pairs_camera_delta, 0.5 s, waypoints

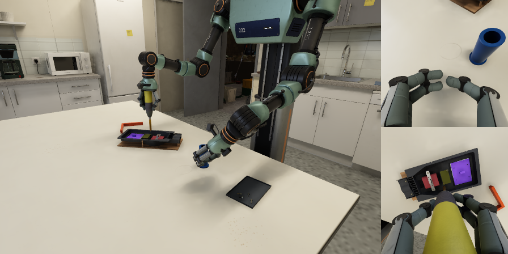R -208 -101 1068, -3 94 34, -93 -15 33, 27, tips 0 -22 145, 12 24 146, -12 21 146. L 39 129 761, -54 63 55, 72 0 69, 5, tips 0 11 129, 12 -11 131, -12 -10 131. Base. Camera 1221, 0 -94 -35

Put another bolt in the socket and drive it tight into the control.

R: position x=+0 y=-2 z=-1 grip=-15 thumb thumb_x=+0 thumb_y=+25 thumb_z=-11 index index_x=+0 index_y=-22 index_z=-8 middle middle_x=+0 middle_y=-16 middle_z=-6 | L: position x=+28 y=+13 z=-13 rotation rx=-20.3 ry=+26.2 rz=+12.3 grip=+1 thumb thumb_x=+0 thumb_y=-1 thumb_z=+0 index index_x=+0 index_y=+0 index_z=+0 middle middle_x=+0 middle_y=+0 middle_z=+0 | base forward=+0 left=+0 turn_left=+0.0
